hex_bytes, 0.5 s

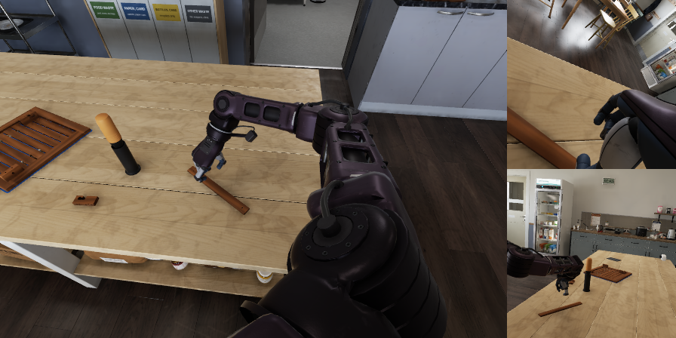R -116 528 421, -1 100 6, -69 3 -73, 26, tips 13 13 91, 13 65 92, 5 37 62, -9 34 55, -18 32 50. Base. Head -51 50. Camera 1369, 0 77 64, 100 0 0

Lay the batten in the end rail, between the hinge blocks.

800800800800800800AE080080080080080080080080080080080080080080080076362C8BD800800
